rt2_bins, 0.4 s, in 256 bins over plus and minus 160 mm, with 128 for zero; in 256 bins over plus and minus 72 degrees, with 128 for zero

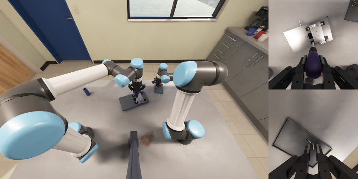R 593 -286 789, -1 0 -100, 89 46 0, 14. L 355 -30 1009, 2 -2 -100, 0 -100 2, 34. Camera -86 -1 1616, 60 -1 -80, -1 -100 0

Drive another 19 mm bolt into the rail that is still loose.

0 128 128 128 128 128 128 213 128 126 127 128 128 128 182
